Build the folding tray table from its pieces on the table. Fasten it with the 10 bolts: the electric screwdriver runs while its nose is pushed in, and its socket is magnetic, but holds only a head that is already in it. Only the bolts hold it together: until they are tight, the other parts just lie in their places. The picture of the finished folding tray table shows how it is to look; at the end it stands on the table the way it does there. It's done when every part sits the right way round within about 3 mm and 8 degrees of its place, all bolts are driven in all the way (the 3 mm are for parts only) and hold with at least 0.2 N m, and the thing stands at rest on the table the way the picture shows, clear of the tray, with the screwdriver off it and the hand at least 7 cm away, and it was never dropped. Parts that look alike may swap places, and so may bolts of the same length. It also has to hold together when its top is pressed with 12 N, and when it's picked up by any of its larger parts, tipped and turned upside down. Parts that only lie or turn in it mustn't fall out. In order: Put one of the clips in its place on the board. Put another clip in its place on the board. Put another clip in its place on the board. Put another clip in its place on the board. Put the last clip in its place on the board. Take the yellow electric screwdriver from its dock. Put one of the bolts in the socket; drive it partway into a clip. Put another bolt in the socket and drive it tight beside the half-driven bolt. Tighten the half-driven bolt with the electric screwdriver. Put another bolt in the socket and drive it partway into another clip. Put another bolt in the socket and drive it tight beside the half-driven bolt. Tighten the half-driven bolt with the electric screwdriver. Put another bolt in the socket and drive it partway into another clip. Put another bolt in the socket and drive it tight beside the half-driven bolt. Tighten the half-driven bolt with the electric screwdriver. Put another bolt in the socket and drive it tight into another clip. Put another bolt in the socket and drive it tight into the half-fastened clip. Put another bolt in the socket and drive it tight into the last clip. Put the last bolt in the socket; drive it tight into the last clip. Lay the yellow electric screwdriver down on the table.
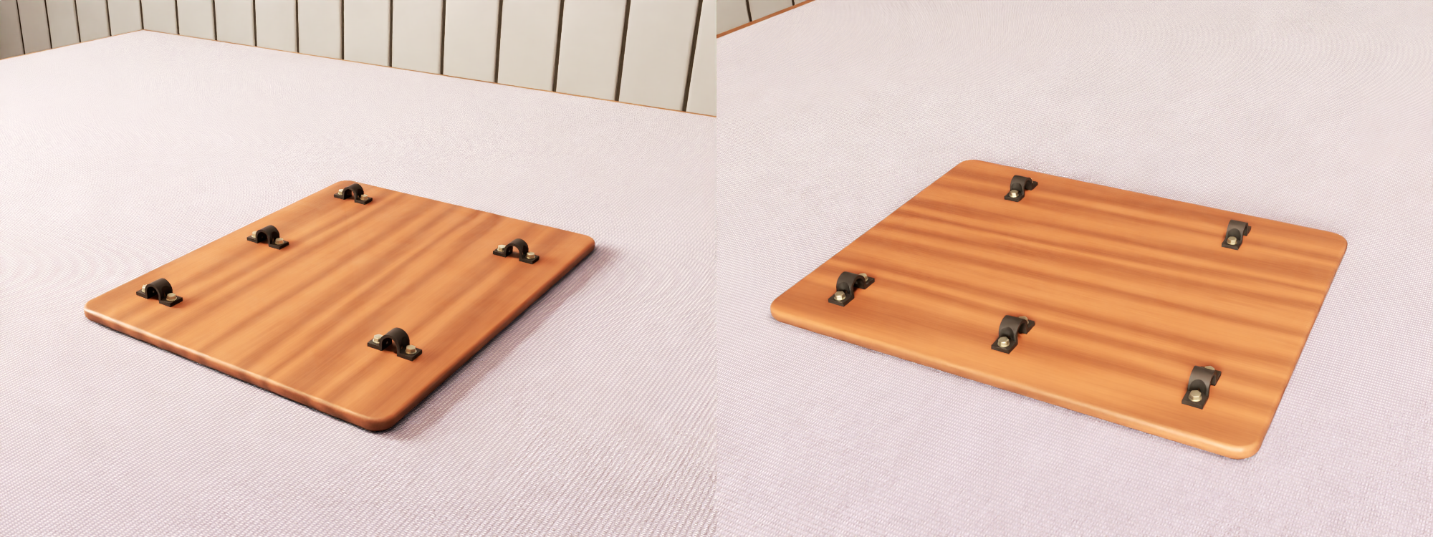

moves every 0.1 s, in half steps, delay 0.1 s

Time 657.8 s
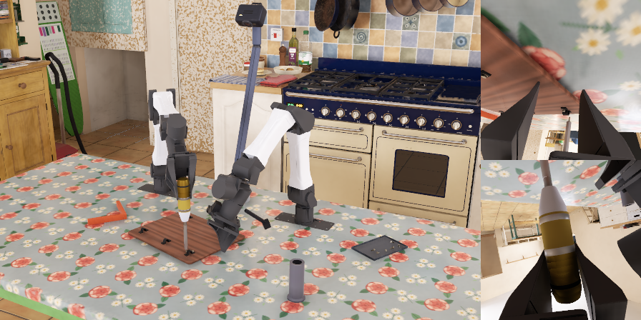C518 R458652646523537410597497524036 L482705658449586498508502400055

hold
hold
hold
hold
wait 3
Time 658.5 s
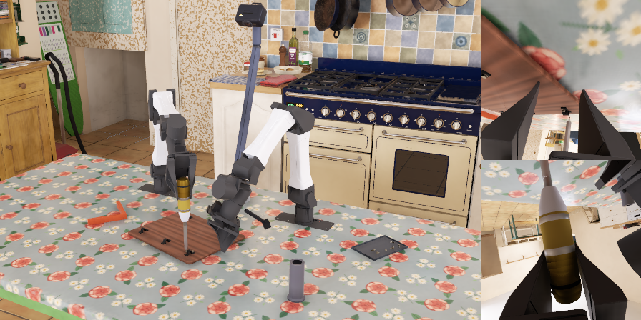C518 R458652646523537410597497524036 L482705658449586498508502400055

hold
hold
hold
hold
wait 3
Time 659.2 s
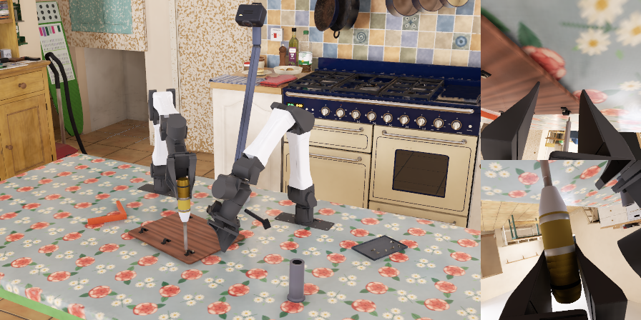C518 R458652646523537410597497524036 L482705658449586498508502400055

hold
hold
hold
hold
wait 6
